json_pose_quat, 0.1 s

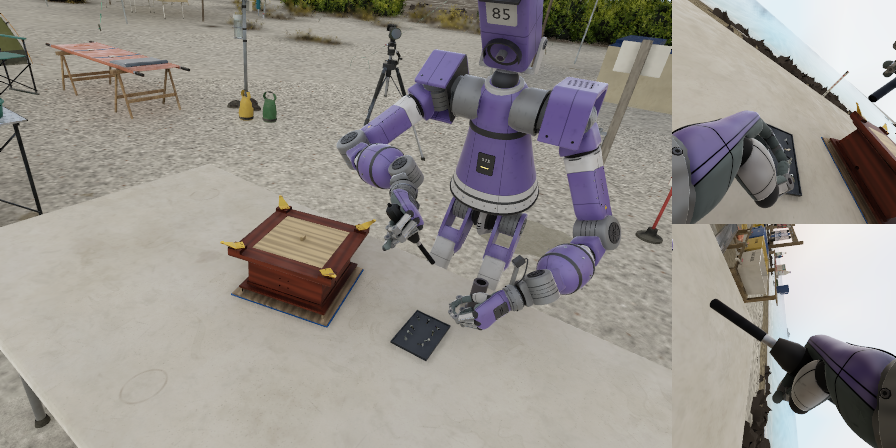R 608 3 260, 79 -12 -60, 36 88 30, 0, tips 10 50 118, 20 34 118, 6 42 73, -10 39 71. L 457 121 67, 7 -92 -39, -97 -16 20, 0, tips 18 -40 106, 19 -52 108, 6 -44 68, -10 -42 61. Base. Camera 1339 376 763, -71 -50 -49, -61 79 7
{"right": {"position": [0.608, 0.003, 0.260], "rotation": [0.447, 0.236, 0.861, 0.051], "gripper": 0.000, "thumb": [0.010, 0.050, 0.118], "index": [0.020, 0.034, 0.118], "middle": [0.006, 0.042, 0.073], "ring": [-0.010, 0.039, 0.071]}, "left": {"position": [0.457, 0.121, 0.067], "rotation": [0.415, 0.670, -0.497, 0.362], "gripper": 0.000, "thumb": [0.018, -0.040, 0.106], "index": [0.019, -0.052, 0.108], "middle": [0.006, -0.044, 0.068], "ring": [-0.010, -0.042, 0.061]}, "base": [0.000, 0.000, 0.000]}

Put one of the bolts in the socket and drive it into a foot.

{"right": {"position": [0.608, 0.035, 0.244], "rotation": [0.425, 0.239, 0.869, 0.079], "thumb": [0.021, 0.067, 0.110], "index": [0.023, 0.019, 0.107], "middle": [0.006, 0.042, 0.070], "ring": [-0.010, 0.040, 0.066]}, "left": {"position": [0.456, 0.122, 0.067], "rotation": [0.424, 0.667, -0.489, 0.368], "thumb": [0.018, -0.041, 0.105], "index": [0.019, -0.051, 0.106], "middle": [0.006, -0.044, 0.069], "ring": [-0.010, -0.041, 0.061]}}
